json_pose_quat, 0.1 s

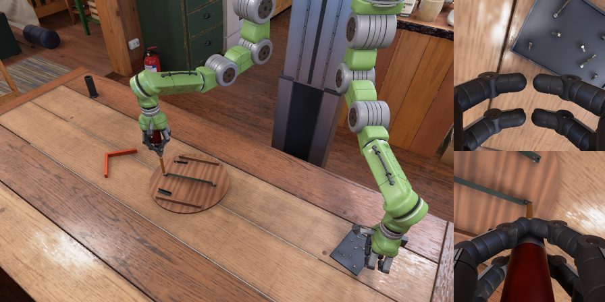R 516 -322 928, -1 1 -100, 64 -77 -1, 0, tips 19 -6 146, 18 6 145, -18 9 146, -18 -11 146. L 467 463 830, 0 -1 -100, -96 -28 0, 5, tips 18 10 131, 18 -11 131, -18 -10 130, -18 10 131. Base. Camera 1107 384 1710, -61 -42 -68, -56 83 0
{"right": {"position": [0.516, -0.322, 0.928], "rotation": [0.006, -0.941, -0.338, 0.003], "gripper": 0.000, "thumb": [0.019, -0.006, 0.146], "index": [0.018, 0.006, 0.145], "middle": [-0.018, 0.009, 0.146], "ring": [-0.018, -0.011, 0.146]}, "left": {"position": [0.467, 0.463, 0.830], "rotation": [0.003, 0.800, -0.600, 0.003], "gripper": 0.005, "thumb": [0.018, 0.010, 0.131], "index": [0.018, -0.011, 0.131], "middle": [-0.018, -0.010, 0.130], "ring": [-0.018, 0.010, 0.131]}, "base": [0.000, 0.000, 0.000]}

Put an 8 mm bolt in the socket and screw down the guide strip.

{"right": {"position": [0.516, -0.321, 0.925], "rotation": [0.005, -0.941, -0.338, 0.003], "thumb": [0.018, 0.003, 0.141], "index": [0.018, -0.007, 0.139], "middle": [-0.018, -0.005, 0.139], "ring": [-0.018, 0.003, 0.139]}, "left": {"gripper": 0.004, "index": [0.018, -0.010, 0.131], "middle": [-0.018, -0.010, 0.131]}}
